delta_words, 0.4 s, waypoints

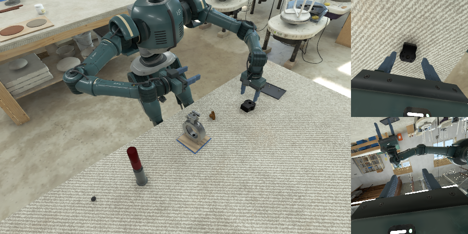R 36 517 728, 78 9 63, -63 -1 78, 66. L 334 740 828, 0 100 0, -61 1 79, 68. Base. Camera 836, -4 73 69, 100 5 0

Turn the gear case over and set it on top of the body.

L left 2 down 71 near 2 tipaway 0 B500500500
